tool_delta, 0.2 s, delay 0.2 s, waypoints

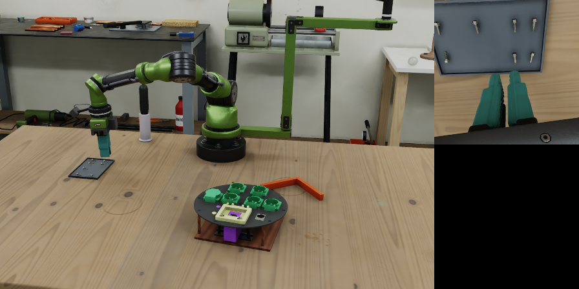R -352 652 1617, 5 100 -1, 4 1 100, 10. Camera 1466, 0 36 93, 100 -1 0

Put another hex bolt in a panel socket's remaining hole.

R515517522500502503499
